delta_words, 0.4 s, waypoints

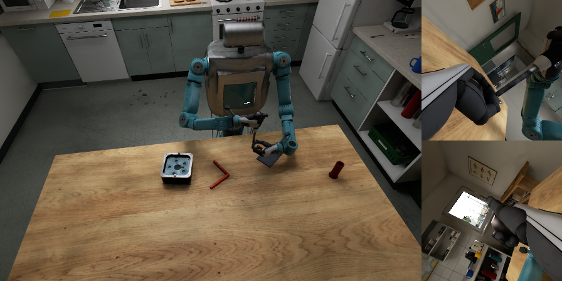R 246 787 892, 79 -28 55, 59 8 -80, 0, tips 67 95 79, 21 31 70, 5 32 60. L 194 988 857, -88 -16 45, 45 3 89, 0, tips 18 -41 106, 19 -53 108, 7 -45 63. Base. Camera 1902, -2 75 67, 100 3 0

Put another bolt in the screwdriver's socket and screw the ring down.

R right 0 tipaway 0t497501501i501502495m501503497 L right 1 up 1 away 2t504485491i503516487m500500500
